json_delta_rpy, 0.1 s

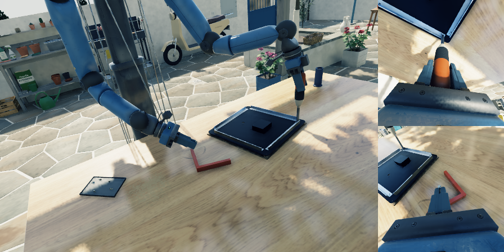R 491 30 838, 55 66 -51, 77 -63 1, 2. L 586 502 950, 26 17 -95, -50 86 2, 39. Base. Camera 1183 -272 1342, -80 35 -49, 47 87 -16

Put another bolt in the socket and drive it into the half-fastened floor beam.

{"right": {"grip": 0.05}, "left": {"grip": 0.31}}
